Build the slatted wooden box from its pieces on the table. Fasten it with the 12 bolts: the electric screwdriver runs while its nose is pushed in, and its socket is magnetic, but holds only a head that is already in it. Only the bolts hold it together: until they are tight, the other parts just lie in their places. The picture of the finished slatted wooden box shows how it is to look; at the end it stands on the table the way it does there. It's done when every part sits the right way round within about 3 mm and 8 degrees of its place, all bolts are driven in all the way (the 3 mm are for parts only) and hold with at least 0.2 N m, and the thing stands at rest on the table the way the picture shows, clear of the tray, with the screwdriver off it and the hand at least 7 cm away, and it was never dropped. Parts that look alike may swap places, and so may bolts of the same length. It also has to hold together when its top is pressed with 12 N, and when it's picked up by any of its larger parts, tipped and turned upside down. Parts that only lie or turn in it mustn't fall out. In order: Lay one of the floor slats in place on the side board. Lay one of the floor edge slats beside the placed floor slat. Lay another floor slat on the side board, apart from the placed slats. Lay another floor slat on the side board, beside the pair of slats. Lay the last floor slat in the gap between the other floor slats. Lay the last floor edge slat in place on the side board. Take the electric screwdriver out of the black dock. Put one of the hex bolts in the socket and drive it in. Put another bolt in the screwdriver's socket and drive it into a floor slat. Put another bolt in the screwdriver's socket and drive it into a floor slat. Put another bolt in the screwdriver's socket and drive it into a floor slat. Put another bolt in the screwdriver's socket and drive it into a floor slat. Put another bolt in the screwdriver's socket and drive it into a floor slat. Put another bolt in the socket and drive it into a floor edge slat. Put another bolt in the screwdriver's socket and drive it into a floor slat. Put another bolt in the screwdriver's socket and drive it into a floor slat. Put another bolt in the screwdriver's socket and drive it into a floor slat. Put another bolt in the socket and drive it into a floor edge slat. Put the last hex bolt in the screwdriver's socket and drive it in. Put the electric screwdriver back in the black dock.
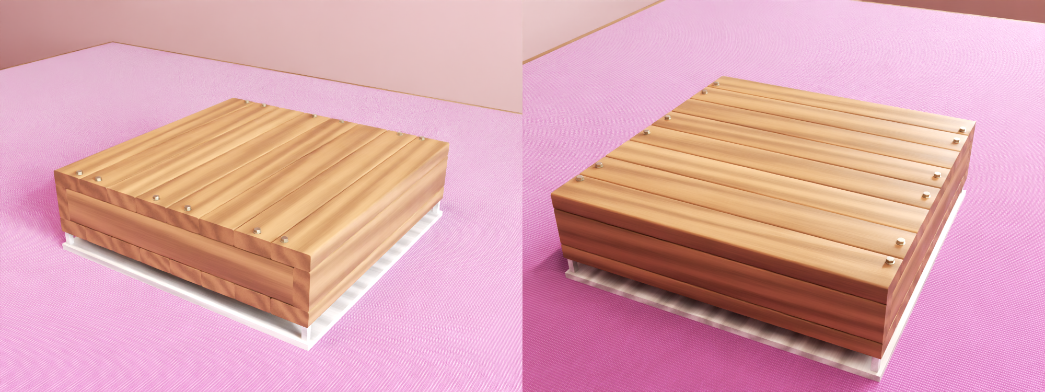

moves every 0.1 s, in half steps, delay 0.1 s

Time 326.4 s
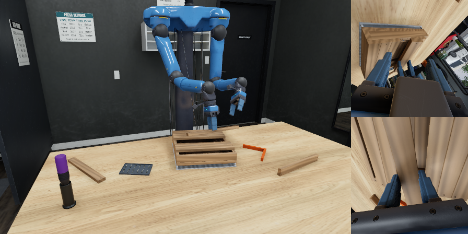C518 R543610519506599484482517597037e499542598 L588591550471567432536442427070e576560663

R434524493531520512500
R451518494524514509500
R468510498513508506500
R484502500507504503500
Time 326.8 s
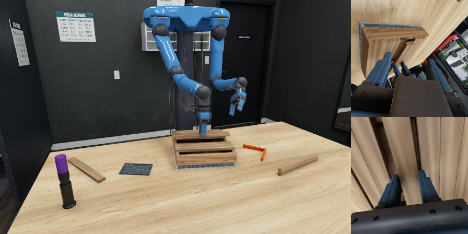C518 R534614518500600499490501600037e499535588 L588591550471567432536442427070e576560663

R496498502502502501500
hold
hold
hold
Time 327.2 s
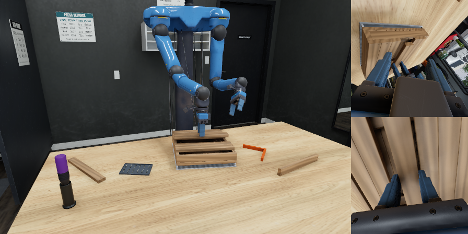C518 R534614518500600500491500600037e499535588 L588591550471567432536442427070e576560663

hold
hold
hold
R500498500
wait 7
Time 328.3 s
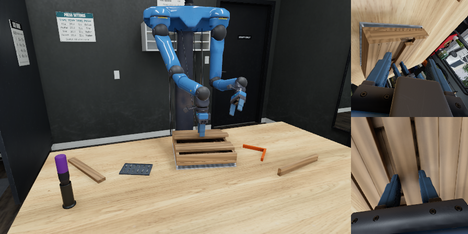C518 R534614518500600500491500600037e499535587 L588591550471567432536442427070e576560663

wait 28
R497510500
R496524502
R496522505
R499512507
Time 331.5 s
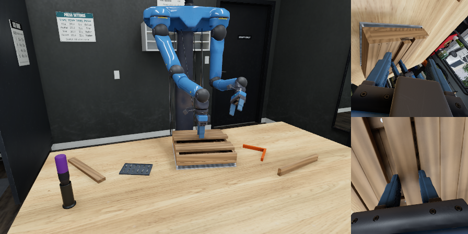C518 R533617519500600500491500600037e499534587 L588591550471567432536442427070e576560663

R498506509
R499502507
R499504504
R499504502
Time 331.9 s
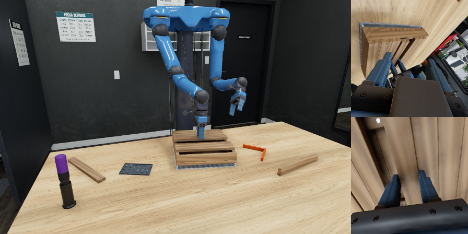C518 R533619520500600500491500600037e499535588 L588591550471567432536442427070e576560663

R499504502
hold
hold
hold
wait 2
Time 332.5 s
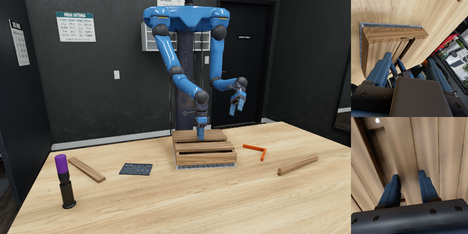C518 R533619520500600500491500600037e499535588 L588591550471567432536442427070e576560663

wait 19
R500500500
R503500500
hold
hold
hold
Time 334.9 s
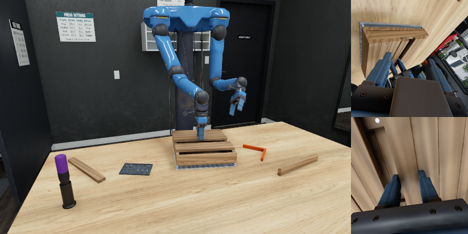C518 R533619520499600500491500600037e499534587 L588591550471567432536442427070e576560663

hold
hold
hold
R501500498
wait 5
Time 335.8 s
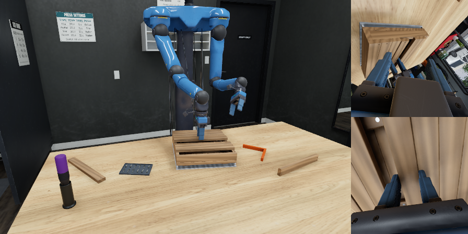C518 R533619520500600500491500600037e499534587 L588591550471567432536442427070e576560663

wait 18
R500500500500500500514
R500500500500500500509
hold
hold
R500498500
